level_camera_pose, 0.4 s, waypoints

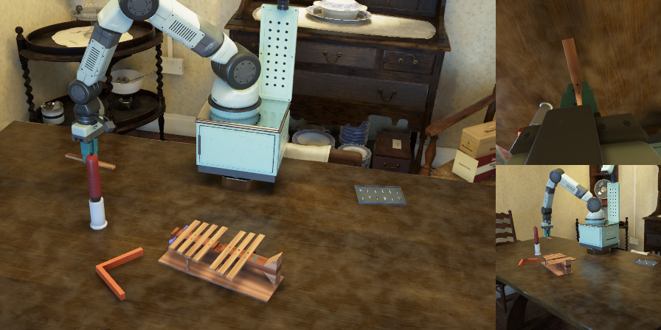R -440 962 1620, -2 100 -3, 38 4 92, 16. Camera 1072, 2 51 86, 100 -4 0
R390740655498600497538504592016

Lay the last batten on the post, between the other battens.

R421736629499600495509505599000
